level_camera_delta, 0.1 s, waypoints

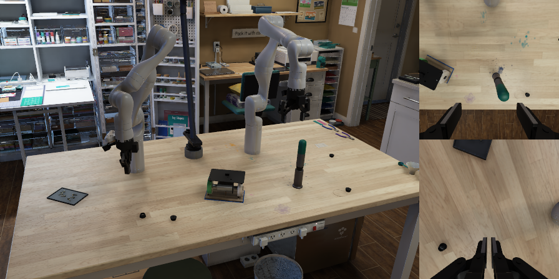R -349 754 1443, 1 100 1, 4 -1 100, 7. L 376 559 1553, 0 100 -1, 94 0 35, 85. Camera 891, 0 39 92, 100 -1 0

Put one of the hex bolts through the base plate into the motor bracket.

R469504498499502501502 L500500500501500500500
